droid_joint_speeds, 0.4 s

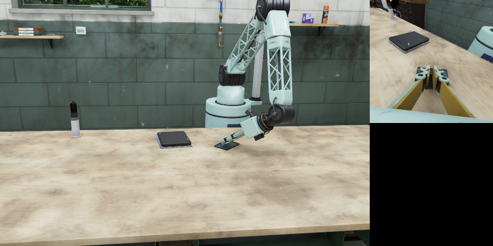R joints 9 51 111 -32 70 -12, 496 -244 29, -73 -39 -57, -47 88 0, 9. Torso joints 11. Base. Camera 1873 -915 580, -91 30 -29, 31 95 2

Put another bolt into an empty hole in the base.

[0.00, -0.03, 0.01, 0.00, 0.00, -0.01, 0.96, 0.000, 0.000, 0.000, 0.000]
